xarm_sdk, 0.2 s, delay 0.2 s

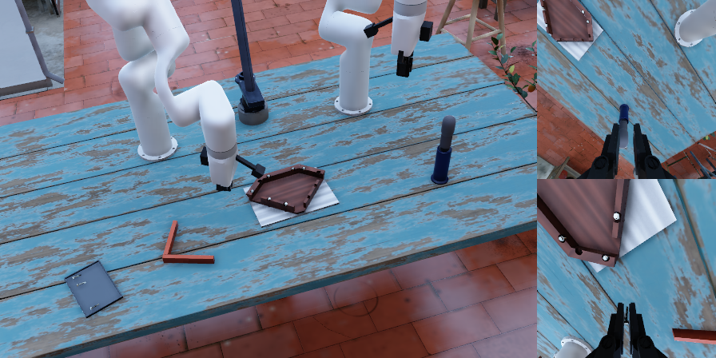R 399 -170 99, -23 -1 -97, 84 -51 -20, 6. L 390 328 338, 0 0 -100, -76 65 0, 17. Camera 1536 -289 1113, -73 15 -67, 27 96 -7
right.set_servo_cartesian([398.8, -170.4, 99.4, -168.6, 7.1, 60.2])
right.set_gripper_position(58)
left.set_servo_cartesian([389.8, 328.2, 338.1, -180.0, 0.4, -130.8])
left.set_gripper_position(166)

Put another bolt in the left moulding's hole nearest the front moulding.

right.set_servo_cartesian([374.9, -87.0, 98.8, -173.8, 20.0, 50.3])
right.set_gripper_position(0)
left.set_servo_cartesian([389.9, 328.3, 337.9, -179.9, 0.3, -130.8])
